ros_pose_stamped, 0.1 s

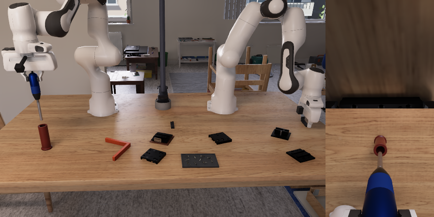R 465 -546 329, 0 0 -100, 0 -100 0, 35. L 269 757 16, 1 1 -100, 99 -16 0, 80. Camera 1541 -49 631, -92 3 -38, 3 100 0
right_pose: {position: {x: 0.4652, y: -0.5457, z: 0.3286}, orientation: {x: -1.000, y: 0.000, z: 0.000, w: 0.002}}
right_gripper: {position: 0.0348}
left_pose: {position: {x: 0.2689, y: 0.7573, z: 0.0159}, orientation: {x: -0.762, y: -0.647, z: -0.004, w: 0.000}}
left_gripper: {position: 0.0800}

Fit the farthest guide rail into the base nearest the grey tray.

right_pose: {position: {x: 0.4651, y: -0.5458, z: 0.3296}, orientation: {x: -1.000, y: 0.000, z: 0.000, w: 0.001}}
right_gripper: {position: 0.0000}
left_pose: {position: {x: 0.2688, y: 0.7573, z: 0.0158}, orientation: {x: -0.762, y: -0.647, z: -0.004, w: 0.000}}
left_gripper: {position: 0.0694}
